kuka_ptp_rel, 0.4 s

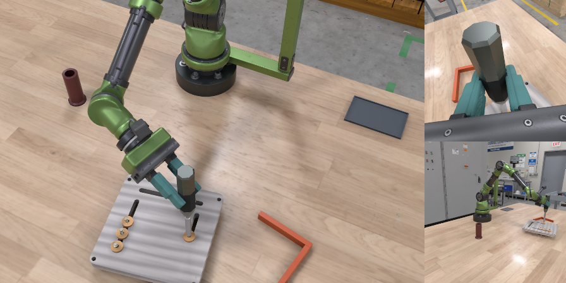R joints -9 31 -9 99 61 77 35, 490 206 201, 23 87 -43, 97 -26 0, 31. Camera 917 466 957, -57 -28 -77, -44 90 1

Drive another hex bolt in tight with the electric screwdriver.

PTP_REL {A1 -0.09, A2 0.04, A3 0.12, A4 0.32, A5 0.32, A6 -0.28, A7 -0.25}
GRIP(0.4)
